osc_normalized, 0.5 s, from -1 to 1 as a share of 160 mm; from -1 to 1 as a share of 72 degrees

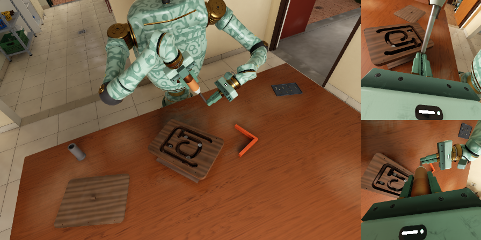R 424 -45 342, 0 42 -91, 0 91 42, 34. L 426 33 196, 0 -88 -47, -100 0 0, 2. Base. Camera 1014 -264 840, -64 16 -75, 37 92 -11

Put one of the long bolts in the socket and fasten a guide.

[0.000, 0.000, 0.000, 0.000, 0.000, 0.000, 0.56, 0.000, -0.008, 0.017, 0.000, 0.000, 0.000, 0.91, 0.000, 0.000, 0.000]
